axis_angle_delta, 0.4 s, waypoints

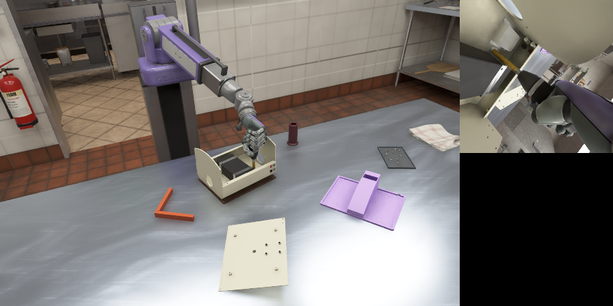R 759 107 162, 63 -75 -19, 70 66 -27, 0, tips 36 65 102, 19 32 76, 5 29 74, -8 26 68, -21 28 64. Base. Camera 1575 -211 711, -80 26 -53, 34 94 -6

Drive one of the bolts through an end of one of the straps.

position: 0.0 0.0 -0.1; rotation: -0.95 -0.24 0.18 0.4; thumb: -0.3 0.7 -0.5; index: 0.1 -0.1 -2.4; middle: 0.0 0.0 -0.1; ring: 0.0 0.2 -1.3; little: 0.4 0.1 -0.6
base: 0.0 0.0 0.0
